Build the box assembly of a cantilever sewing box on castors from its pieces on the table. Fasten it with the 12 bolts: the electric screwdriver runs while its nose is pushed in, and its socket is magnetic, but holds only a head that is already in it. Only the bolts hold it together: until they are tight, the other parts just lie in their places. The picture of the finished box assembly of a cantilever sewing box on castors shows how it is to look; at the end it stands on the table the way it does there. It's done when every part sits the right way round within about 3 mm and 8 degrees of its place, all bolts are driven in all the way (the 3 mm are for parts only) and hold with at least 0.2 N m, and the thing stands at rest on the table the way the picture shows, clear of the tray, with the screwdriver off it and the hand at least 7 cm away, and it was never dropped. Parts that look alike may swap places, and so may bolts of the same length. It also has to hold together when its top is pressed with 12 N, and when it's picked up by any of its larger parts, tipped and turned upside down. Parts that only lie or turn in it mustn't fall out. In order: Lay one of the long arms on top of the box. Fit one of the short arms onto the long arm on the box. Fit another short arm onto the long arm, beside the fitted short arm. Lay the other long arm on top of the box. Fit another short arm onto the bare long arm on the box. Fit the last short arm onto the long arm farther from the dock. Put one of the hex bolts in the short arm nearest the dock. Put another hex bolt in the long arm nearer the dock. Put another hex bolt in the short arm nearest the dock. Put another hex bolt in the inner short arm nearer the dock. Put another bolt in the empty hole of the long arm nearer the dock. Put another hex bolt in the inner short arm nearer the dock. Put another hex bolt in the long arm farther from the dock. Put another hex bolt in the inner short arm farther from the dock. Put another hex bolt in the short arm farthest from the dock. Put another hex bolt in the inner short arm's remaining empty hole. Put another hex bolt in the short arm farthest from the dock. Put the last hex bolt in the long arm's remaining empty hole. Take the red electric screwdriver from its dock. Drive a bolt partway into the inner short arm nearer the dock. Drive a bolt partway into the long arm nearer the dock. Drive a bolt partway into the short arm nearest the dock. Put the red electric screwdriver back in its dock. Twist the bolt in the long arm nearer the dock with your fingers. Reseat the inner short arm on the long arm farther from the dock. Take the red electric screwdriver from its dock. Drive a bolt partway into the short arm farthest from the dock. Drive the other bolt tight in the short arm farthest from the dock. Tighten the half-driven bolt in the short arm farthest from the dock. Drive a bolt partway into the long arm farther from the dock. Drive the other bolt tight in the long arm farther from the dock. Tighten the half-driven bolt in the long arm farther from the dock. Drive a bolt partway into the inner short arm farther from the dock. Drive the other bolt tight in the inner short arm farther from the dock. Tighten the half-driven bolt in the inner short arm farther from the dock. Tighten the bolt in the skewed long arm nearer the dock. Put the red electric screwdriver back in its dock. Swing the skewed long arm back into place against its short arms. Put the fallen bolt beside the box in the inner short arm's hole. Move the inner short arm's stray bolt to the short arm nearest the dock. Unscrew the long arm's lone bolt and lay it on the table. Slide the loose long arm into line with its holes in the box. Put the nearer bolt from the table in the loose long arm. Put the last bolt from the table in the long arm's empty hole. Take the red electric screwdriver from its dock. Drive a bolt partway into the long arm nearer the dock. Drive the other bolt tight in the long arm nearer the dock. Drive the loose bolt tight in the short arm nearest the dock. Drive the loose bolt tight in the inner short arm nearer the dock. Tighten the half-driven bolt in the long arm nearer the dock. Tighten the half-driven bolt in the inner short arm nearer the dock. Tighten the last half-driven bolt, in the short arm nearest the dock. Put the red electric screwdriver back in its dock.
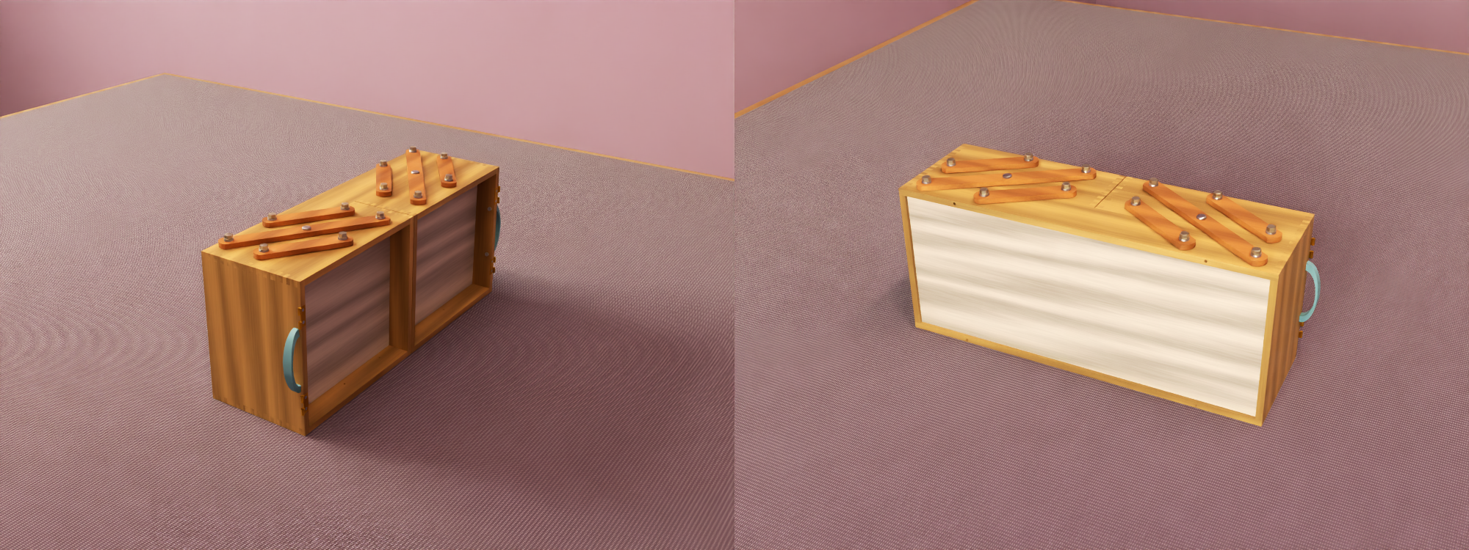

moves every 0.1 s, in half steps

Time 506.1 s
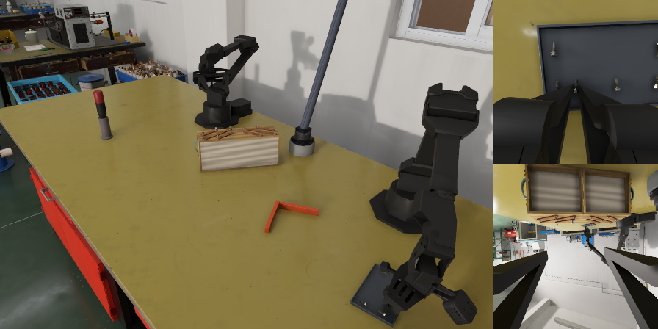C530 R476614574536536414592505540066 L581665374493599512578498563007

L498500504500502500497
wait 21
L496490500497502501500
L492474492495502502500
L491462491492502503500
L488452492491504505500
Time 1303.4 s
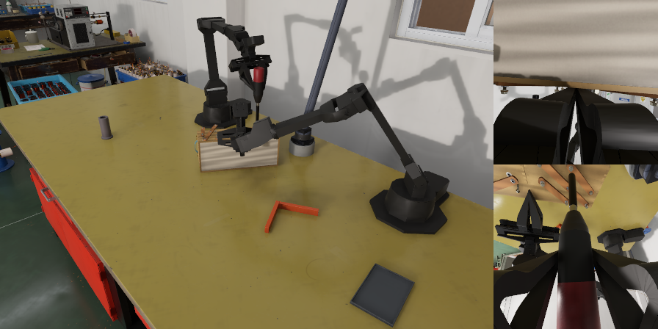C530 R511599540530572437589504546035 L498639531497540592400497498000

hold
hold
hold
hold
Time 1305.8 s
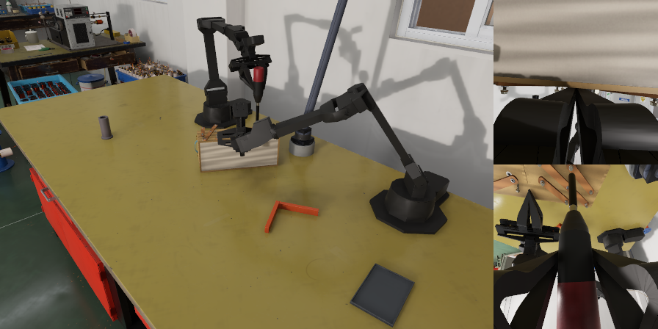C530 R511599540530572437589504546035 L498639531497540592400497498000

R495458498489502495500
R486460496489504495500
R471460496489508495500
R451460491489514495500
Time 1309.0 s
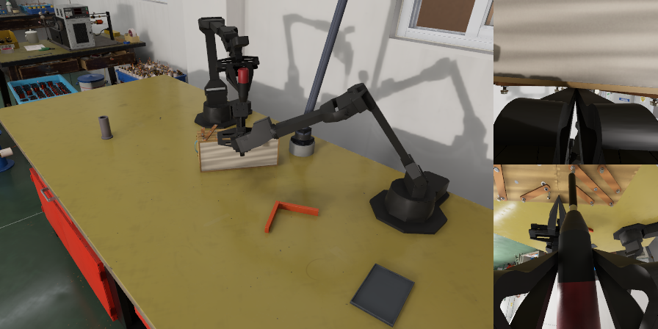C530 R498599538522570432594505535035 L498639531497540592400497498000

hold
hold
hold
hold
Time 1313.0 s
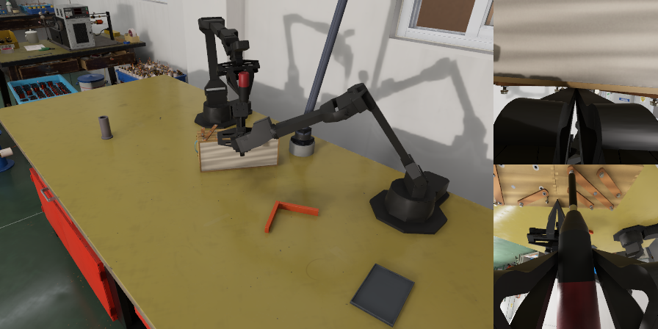C530 R499602538522570432594505535035 L498639531497540592400497498000

hold
hold
hold
hold
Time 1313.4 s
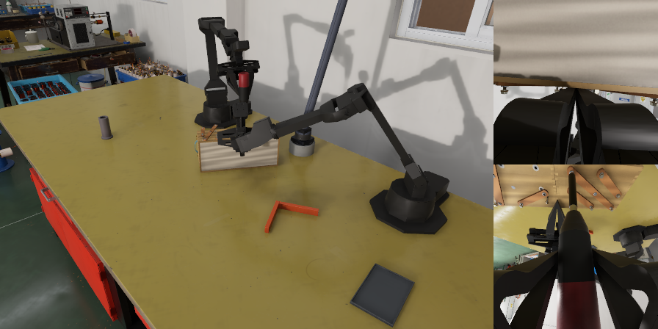C530 R499603538522570432594505535035 L498639531497540592400497498000

hold
hold
hold
hold
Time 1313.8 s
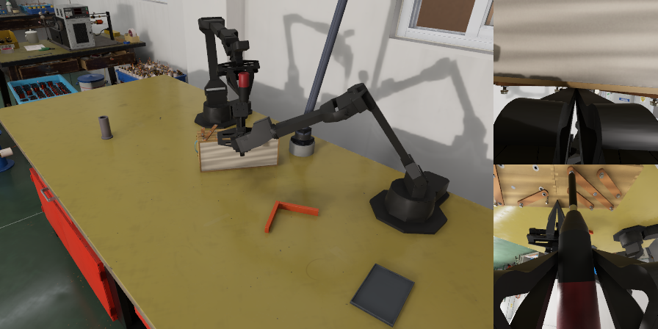C530 R499603538522570432594505535035 L498639531497540592400497498000

hold
hold
hold
hold
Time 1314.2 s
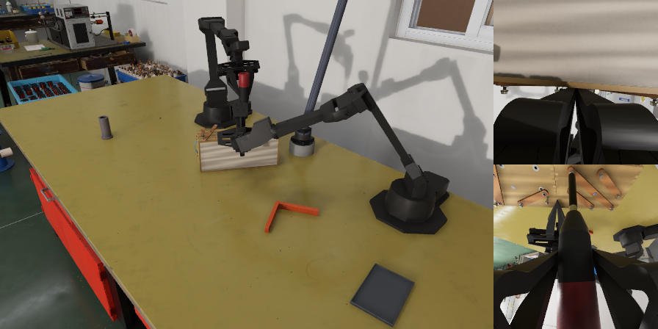C530 R499603538522570432593505535035 L498639531497540592400497498000

hold
hold
hold
hold
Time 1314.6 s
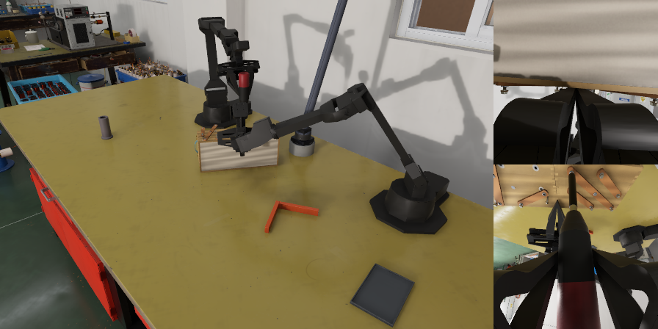C530 R499603538522570432593505535035 L498639531497540592400497498000

hold
hold
hold
hold
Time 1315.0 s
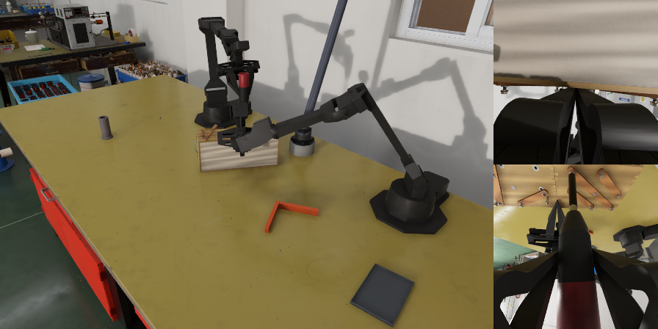C530 R499603538522570432593505535035 L498639531497540592400497498000

hold
hold
hold
hold
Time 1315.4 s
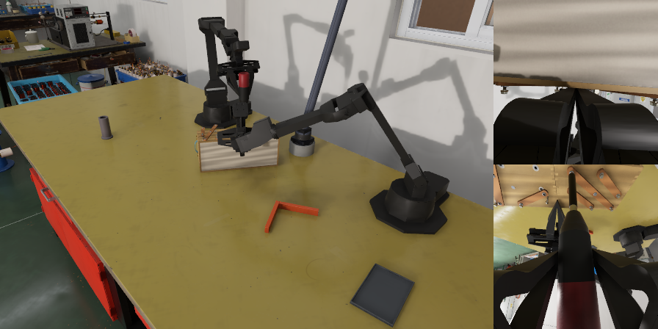C530 R499603538522570432593505535035 L498639531497540592400497498000

hold
hold
hold
hold
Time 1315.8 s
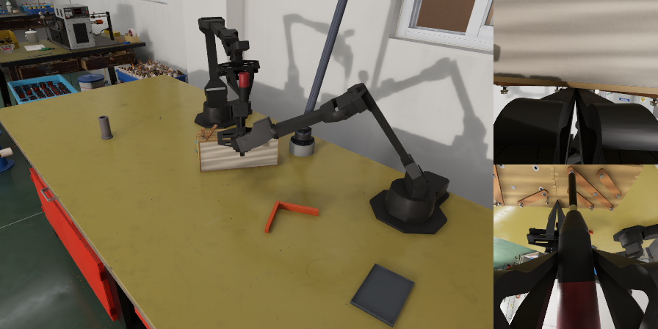C530 R499603538522570432593505535035 L498639531497540592400497498000

hold
hold
R500480500492500499500
R495478502493502497500
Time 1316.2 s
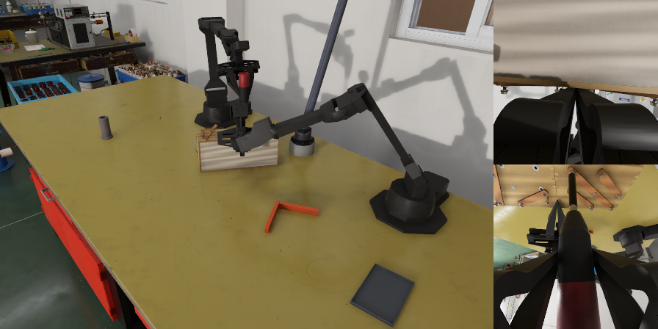C530 R499603538522570432593505535035 L498639531497540592400497498000

hold
R494478504
hold
hold
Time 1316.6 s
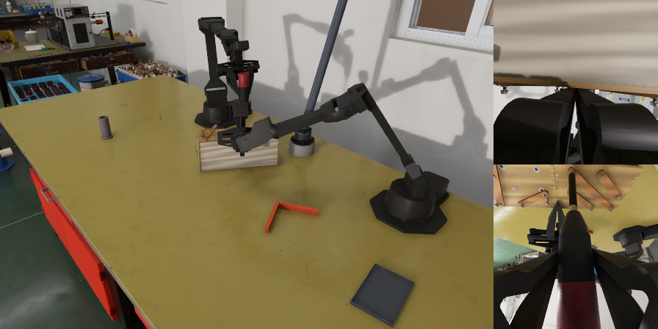C530 R499603538522570432594505535035 L498639531497540592400497498000

hold
R496480500495502498500
R496480498
R499482497496500498500
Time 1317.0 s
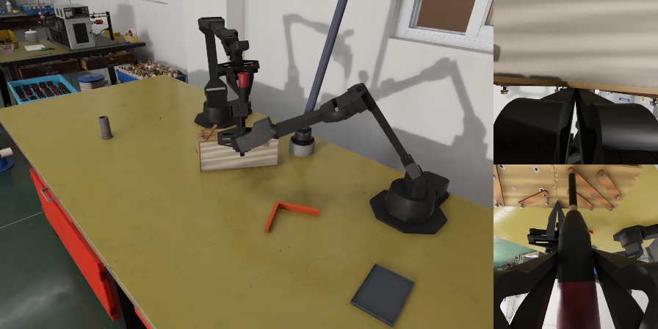C530 R499603538522570432594505535035 L498639531497540592400497498000

R500482496
hold
hold
hold
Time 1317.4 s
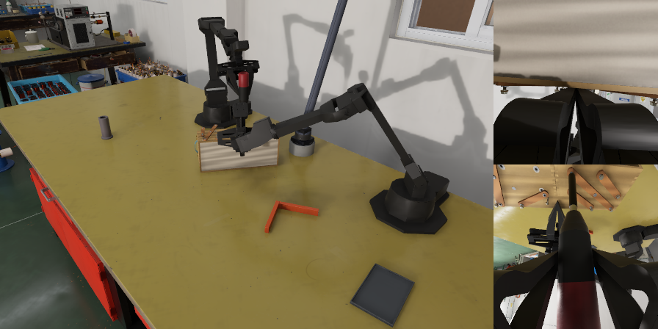C530 R499603538522570432593505535035 L498639531497540592400497498000

hold
hold
hold
hold
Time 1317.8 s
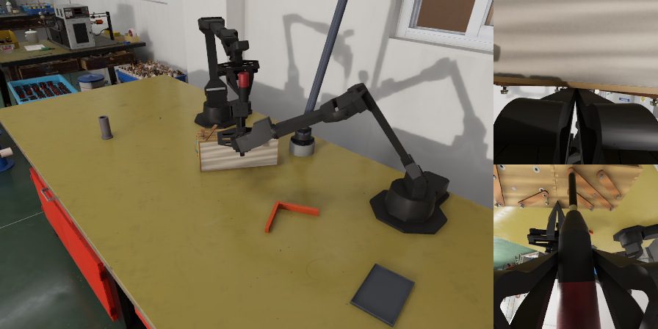C530 R499603538522570432593505535035 L498639531497540592400497498000

hold
hold
hold
hold
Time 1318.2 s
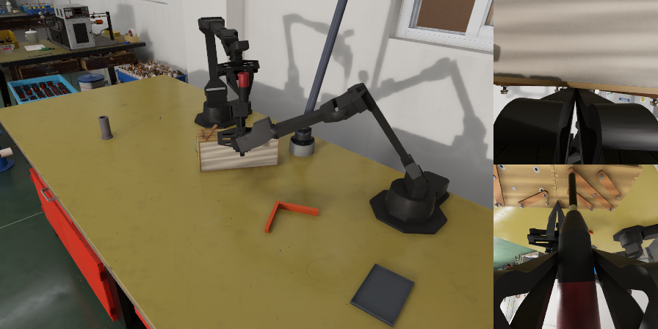C530 R499603538522570432593505535035 L498639531497540592400497498000

hold
hold
hold
hold
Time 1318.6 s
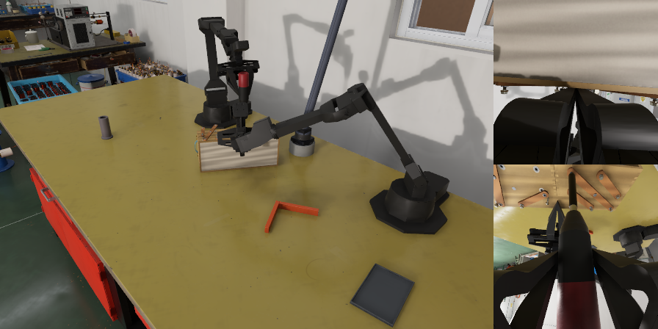C530 R499603538522570432593505535035 L498639531497540592400497498000

hold
hold
hold
hold
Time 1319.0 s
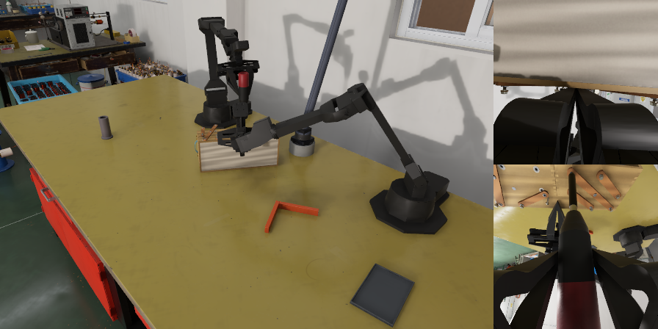C530 R499603538522570432593505535035 L498639531497540592400497498000

hold
hold
hold
hold
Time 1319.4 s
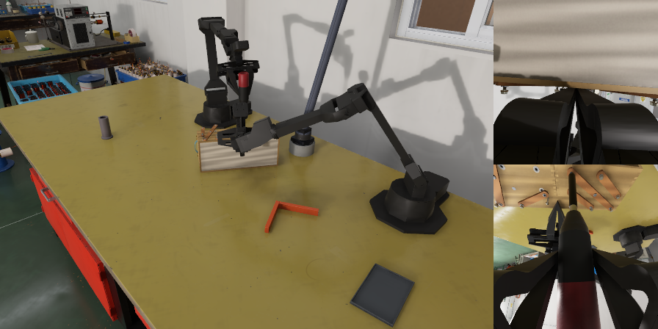C530 R499603538522570432593505535035 L498639531497540592400497498000

hold
hold
hold
hold
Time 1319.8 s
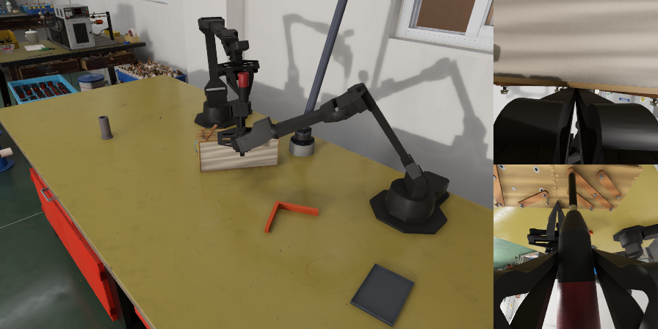C530 R499603538522570432593505535035 L498639531497540592400497498000

hold
hold
hold
hold
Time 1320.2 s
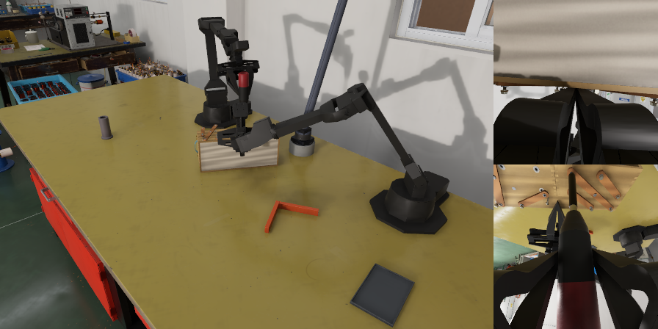C530 R499603538522570432593504535035 L498639531497540592400497498000

hold
R498482495
R497482492
R496488494496502498500
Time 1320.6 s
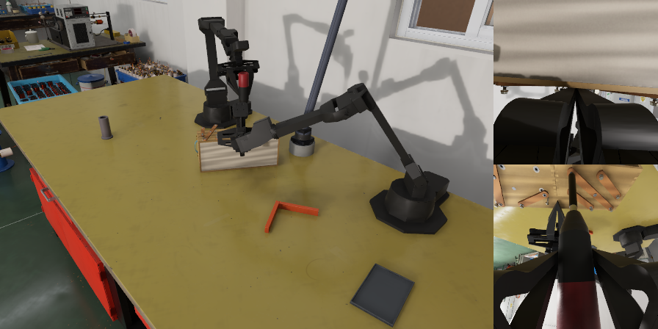C530 R499603538522570432593504535035 L498639531497540592400497498000

R496496494500502500500
R499506497502502501500
R501514498505500502500
R501514498
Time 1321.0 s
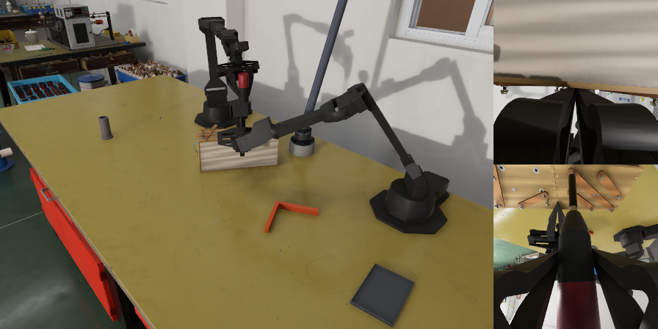C530 R499603538522571433594504535035 L498639531497540592400497498000

hold
R500512500
R500514500
hold
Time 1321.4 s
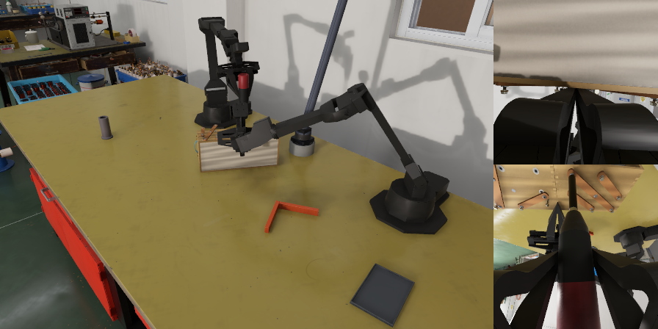C530 R499604538522571433594504535035 L498639531497540592400497498000

R500514500505500502500
hold
R500514500
hold
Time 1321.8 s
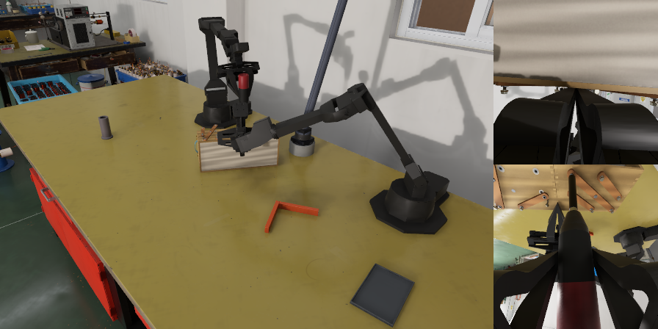C530 R499604538522571433594504535035 L498639531497540592400497498000

hold
hold
hold
hold
